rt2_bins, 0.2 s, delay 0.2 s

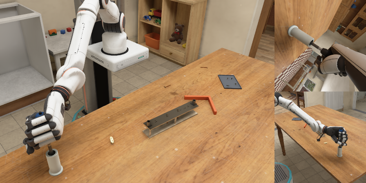R 548 -777 173, -12 -97 -19, 99 -9 -14, 0, tips 49 91 145, 29 59 91, 8 55 92, -14 51 85, -32 49 81. Base. Camera 1178 -887 717, -60 58 -55, 69 72 1

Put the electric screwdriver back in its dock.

0 127 128 116 128 128 128 255 128 128 128 128 128 128 128 128 128 128 128 128 128 128 128 128 128 128
